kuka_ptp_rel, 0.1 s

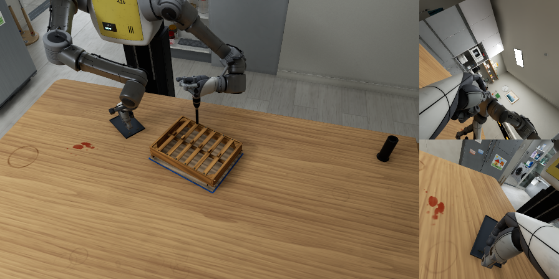R joints 89 -2 -85 71 106 -101 -136, 497 162 813, 12 6 -99, -67 -73 -12, 0, tips 18 41 122, 19 60 124, 7 47 80, -11 43 71. L joints -14 42 37 120 138 -61 30, 419 384 1050, -5 -98 17, -99 3 -13, 0, tips 25 -83 120, 25 -85 101, 5 -35 63, -13 -32 58. Torso joints 662. Base. Camera 1395 764 1816, -66 -18 -73, -25 97 -1

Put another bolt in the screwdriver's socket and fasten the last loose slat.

R: PTP_REL {A1 0.00, A2 -0.04, A3 -0.01, A4 -0.08, A5 -0.01, A6 -0.01, A7 -0.04}
L: PTP_REL {A1 0.01, A2 0.12, A3 0.15, A4 0.03, A5 0.08, A6 0.02, A7 0.17}
